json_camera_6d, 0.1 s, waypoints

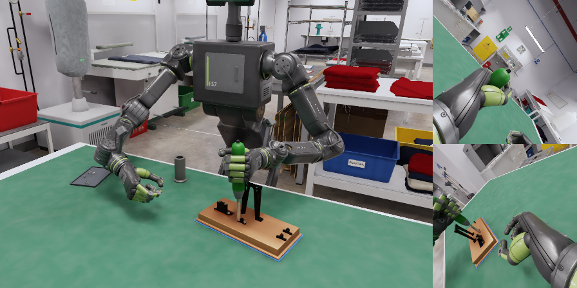R -151 131 981, 92 34 18, -1 49 -87, 4, tips 17 33 107, 18 61 108, 6 43 74, -10 40 66, -21 39 59. L -5 41 867, -98 0 -17, -17 -24 96, 0, tips 36 -63 103, 20 -36 70, 5 -36 71, -9 -31 65, -22 -29 64. Base. Camera 562, 1 -93 -36
{"right": {"position": [-0.151, 0.131, 0.981], "rotation": [0.384, -0.804, -0.454, -0.012, 0.488, -0.873], "gripper": 0.004, "thumb": [0.017, 0.033, 0.107], "index": [0.018, 0.061, 0.108], "middle": [0.006, 0.043, 0.074], "ring": [-0.010, 0.040, 0.066], "little": [-0.021, 0.039, 0.059]}, "left": {"position": [-0.005, 0.041, 0.867], "rotation": [0.040, -0.971, -0.236, -0.169, -0.240, 0.956], "gripper": 0.000, "thumb": [0.036, -0.063, 0.103], "index": [0.020, -0.036, 0.070], "middle": [0.005, -0.036, 0.071], "ring": [-0.009, -0.031, 0.065], "little": [-0.022, -0.029, 0.064]}, "base": [0.000, 0.000, 0.000]}

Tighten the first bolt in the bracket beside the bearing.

{"right": {"position": [-0.151, 0.132, 0.981], "rotation": [0.384, -0.804, -0.454, -0.011, 0.488, -0.873], "gripper": 0.004, "thumb": [0.017, 0.033, 0.107], "index": [0.018, 0.061, 0.108], "middle": [0.006, 0.043, 0.073], "ring": [-0.010, 0.040, 0.066], "little": [-0.021, 0.039, 0.059]}, "left": {"position": [-0.005, 0.045, 0.869], "rotation": [0.044, -0.973, -0.225, -0.163, -0.229, 0.960], "gripper": 0.000, "thumb": [0.034, -0.065, 0.102], "index": [0.021, -0.044, 0.057], "middle": [0.005, -0.045, 0.058], "ring": [-0.011, -0.044, 0.053], "little": [-0.022, -0.039, 0.048]}, "base": [0.000, 0.000, 0.000]}
